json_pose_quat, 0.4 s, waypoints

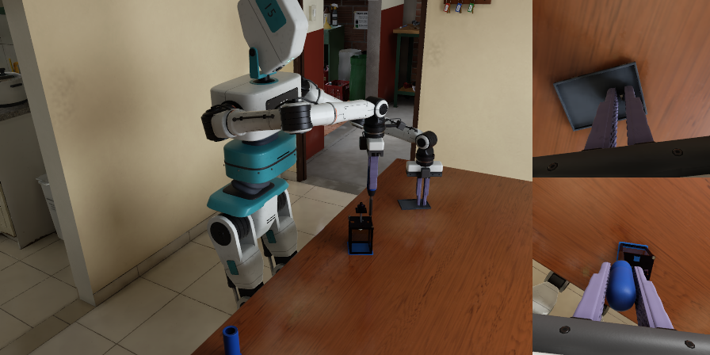R 472 20 993, 0 0 -100, 49 -87 1, 32. L 533 381 775, 0 0 -100, 89 45 0, 11. Base. Camera 1050 -1384 1700, -53 74 -41, 82 56 -5
{"right": {"position": [0.472, 0.020, 0.993], "rotation": [0.003, 0.968, 0.251, 0.000], "gripper": 0.032}, "left": {"position": [0.533, 0.381, 0.775], "rotation": [0.001, -0.523, -0.852, -0.001], "gripper": 0.011}, "base": [0.000, 0.000, 0.000]}

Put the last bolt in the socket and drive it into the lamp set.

{"right": {"position": [0.472, 0.020, 0.994], "gripper": 0.022}, "left": {"position": [0.538, 0.373, 0.776], "rotation": [0.000, -0.523, -0.852, -0.001]}}
